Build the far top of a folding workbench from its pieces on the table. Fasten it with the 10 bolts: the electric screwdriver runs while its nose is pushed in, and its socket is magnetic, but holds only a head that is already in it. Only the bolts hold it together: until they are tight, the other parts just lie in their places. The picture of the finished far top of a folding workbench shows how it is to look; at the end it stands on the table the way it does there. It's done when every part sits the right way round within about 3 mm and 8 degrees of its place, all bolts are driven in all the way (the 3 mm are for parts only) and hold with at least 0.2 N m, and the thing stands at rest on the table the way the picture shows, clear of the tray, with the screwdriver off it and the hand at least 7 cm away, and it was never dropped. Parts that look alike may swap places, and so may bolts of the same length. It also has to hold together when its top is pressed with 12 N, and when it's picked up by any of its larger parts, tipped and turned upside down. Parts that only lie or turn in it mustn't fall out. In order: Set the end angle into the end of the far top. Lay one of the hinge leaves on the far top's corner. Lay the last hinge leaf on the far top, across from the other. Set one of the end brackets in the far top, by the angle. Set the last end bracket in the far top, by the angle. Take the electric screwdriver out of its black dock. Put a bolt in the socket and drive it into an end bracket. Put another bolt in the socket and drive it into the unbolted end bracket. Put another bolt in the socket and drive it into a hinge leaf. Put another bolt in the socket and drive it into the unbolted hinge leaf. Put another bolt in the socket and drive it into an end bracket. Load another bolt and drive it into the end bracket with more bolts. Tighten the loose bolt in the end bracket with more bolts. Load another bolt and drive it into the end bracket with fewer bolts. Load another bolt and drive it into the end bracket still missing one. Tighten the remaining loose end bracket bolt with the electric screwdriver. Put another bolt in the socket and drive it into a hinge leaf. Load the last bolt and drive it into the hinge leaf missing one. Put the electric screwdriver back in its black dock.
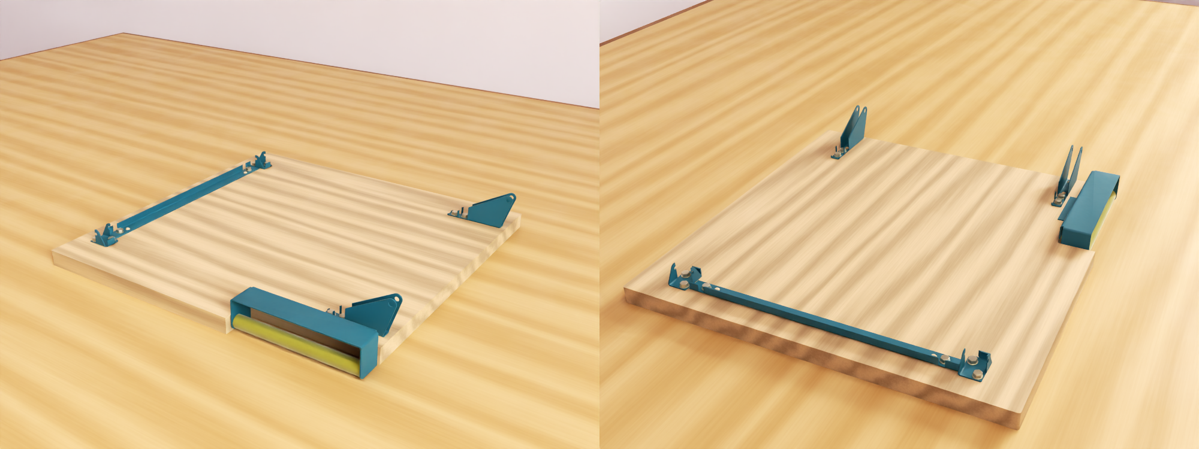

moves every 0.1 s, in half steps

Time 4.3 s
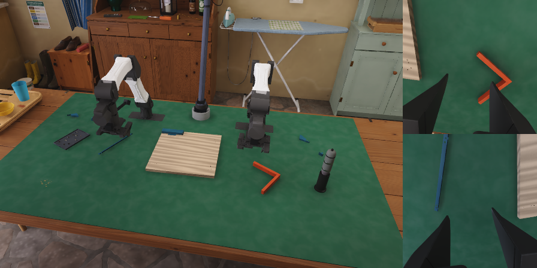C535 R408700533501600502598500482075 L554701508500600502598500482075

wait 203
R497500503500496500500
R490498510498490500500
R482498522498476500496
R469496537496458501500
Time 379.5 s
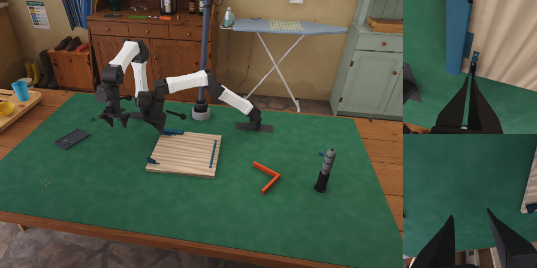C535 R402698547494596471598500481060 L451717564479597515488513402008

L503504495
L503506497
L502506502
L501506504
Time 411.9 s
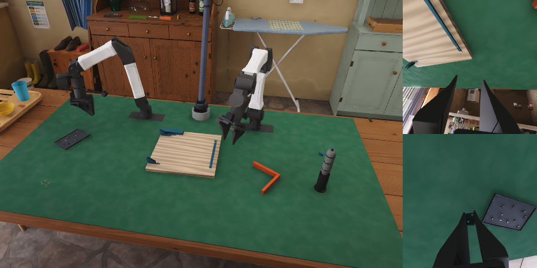C535 R356706588495598483504483401015 L526693509462586466574507433044

R559472407474412510500 L376476505481548516500
R563474413474412512500 L380476512481548516500
R567476414472412514500 L382476520482548518495
R574474416470412515500 L381474528483548518500
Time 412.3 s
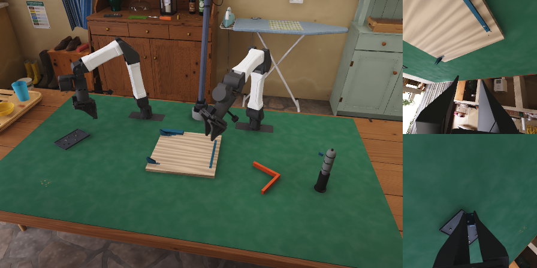C535 R366702572502594467553471420015 L505689511444577470552504415039

R577474422469412515500 L381474534483548518497
R582472427469412515500 L382476542483546518500
R585474432468414513500 L386478550483546518497
R590472435466414514500 L390478557485546518500
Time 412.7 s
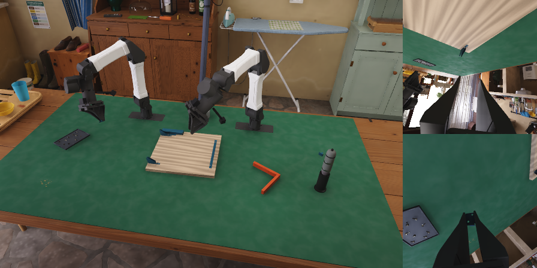C535 R380698559515588454587466464015 L486685518430568481526500404033

R591472441464416512500 L394476560485546518497
R596472444462416512500 L397476563486544519500
R601472449460416513500 L400476569486544519497
R607472454459416511500 L406478574488544519500
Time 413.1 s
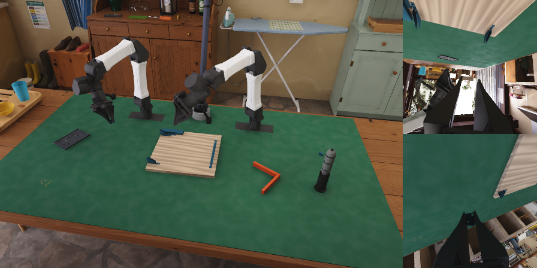C535 R396693549534579448594471518015 L468681529420559496501494400027

R610472461459416509500 L412478575487542517500
R614472469457418507500 L432482564491532514500
R620472478456420504500 L451486548492524512500
R622472486453420502500 L471492527
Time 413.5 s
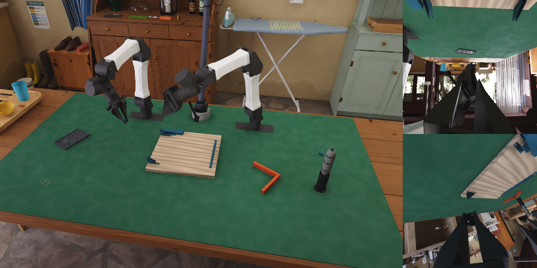C535 R415688543555568452574486566015 L456678540415553510481487403027

R625470491451420501500 L482492512497508505503
R625470499451422499500 L491494504
R621472508454428496500 L494496501498502502496
R597478512464442494500
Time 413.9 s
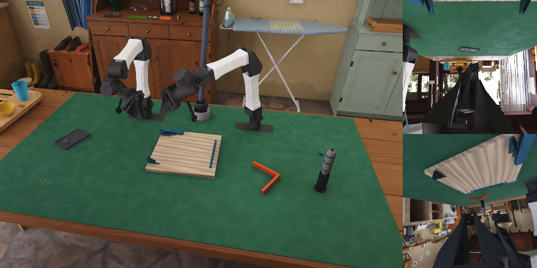C535 R436683543575556465537509593015 L455678542415551511479486403026

R570484513472458494500
R541490509
hold
R509496502496494499500
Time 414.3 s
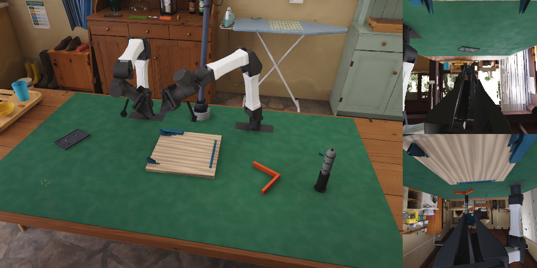C535 R445682544582550473520519596015 L455678542415551511479486403026

hold
hold
hold
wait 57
L490502502
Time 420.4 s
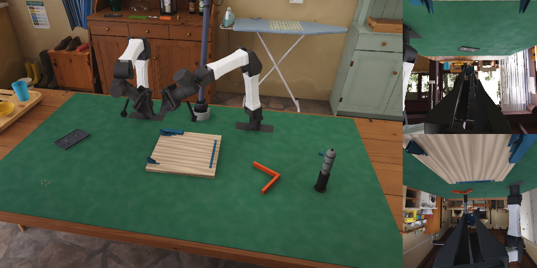C535 R445681544582550473519520596015 L455678542415551511479486403026

L482506502500500500500
L474510504500498500500
L468512503
L466512503498498500500
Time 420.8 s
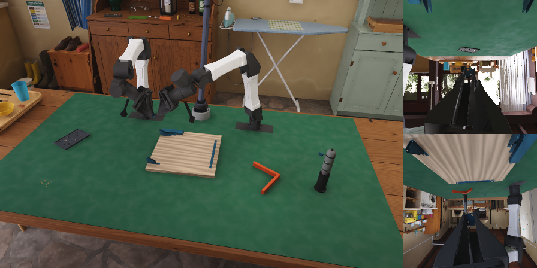C535 R445681544582550473519520596015 L451679542415551511479486403026

L468512503
L476510503
L484506501
L490502500
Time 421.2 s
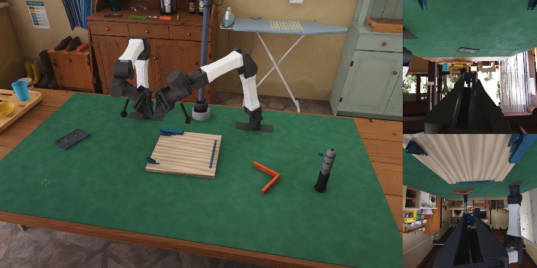C535 R445681544582550473519520596015 L448681543415552510480486403026

L492500500
L492500500500500500484
hold
hold
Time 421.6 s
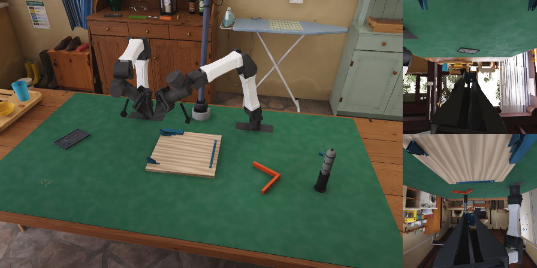C535 R445682544582550473519520596015 L447681543415552510480486403015

hold
hold
L492500500498500502495
L492500500498500502504
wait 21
R504498501500500498515
R504498501500500498511 L496500499
R502500502500500500500 L500500500500500500500
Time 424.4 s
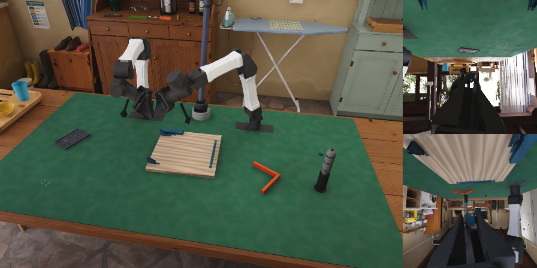C535 R445682544582550473519520596026 L448681543415552510480486403015

hold
R500500502
R491494504
R477486507
R467478507
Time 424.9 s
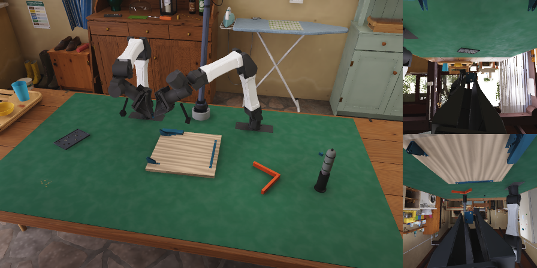C535 R443680545582551473519520596026 L448681543415552510480486403015

R461476507500502500505
R463484508505506503500 L511504504501498496500
R464496506512514508507 L528510506499496488500
R460512505524526515500 L556522512499492476500
